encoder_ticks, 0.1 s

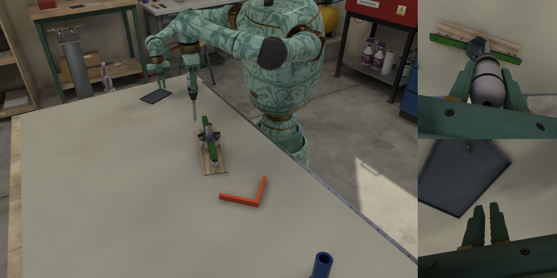R joints 83 69 -85 99 -110 83 106, 486 -349 65, 2 26 -97, -98 21 3, 9. L joints 116 33 -87 94 -120 123 5, 517 147 285, 0 0 -100, -25 -97 0, 36. Torso joints 252. Base. Camera 908 1126 779, -34 -75 -57, -90 44 -5
2989,2832,1081,3175,798,2997,3251,9,3364,2420,1057,3119,680,3452,2109,36,252,0,0,2048

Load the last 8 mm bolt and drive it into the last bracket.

2991,2844,1054,3161,715,3020,3259,10,3341,2457,1047,3143,673,3431,2103,1,252,0,0,2048
